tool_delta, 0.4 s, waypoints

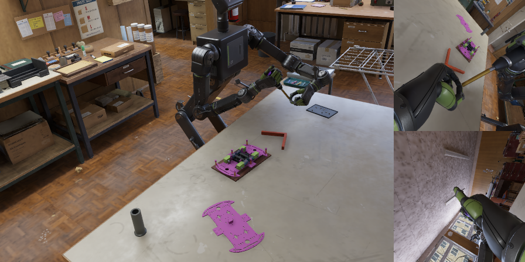R 340 642 1635, 60 -63 50, 52 -17 -84, 0, tips 67 95 80, 22 49 79, 5 46 77, -12 44 76, -29 47 76. L 417 855 1658, -91 34 24, 12 -34 93, 0, tips 18 -41 105, 19 -53 107, 7 -45 63, -10 -43 56, -22 -42 51. Base. Camera 1759, -5 52 85, 100 9 0

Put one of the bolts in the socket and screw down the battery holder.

R501500500500500500500t498501500i500500497m500500496r500501498l500500499 L500500500475500496500t500495497i501504497m500500500r500500500l501501500 B500500500
